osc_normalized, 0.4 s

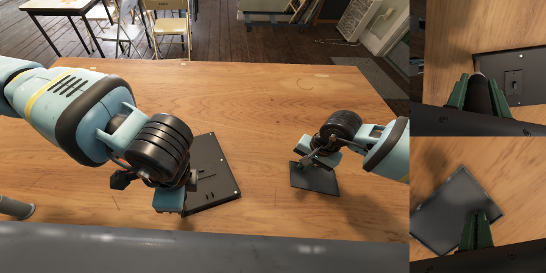R 463 -316 15, -1 0 -100, 61 80 -1, 3. L 304 69 150, 0 0 -100, 100 1 0, 31. Base. Head 3 54. Camera 181 4 556, 59 3 -81, 5 -100 0

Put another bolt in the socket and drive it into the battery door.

[-0.008, 0.001, -0.007, 0.000, 0.000, 0.000, 0.88, -0.001, 0.000, -0.024, 0.000, 0.000, 0.000, 0.99, 0.000, 0.000, 0.000, 0.000, 0.000]
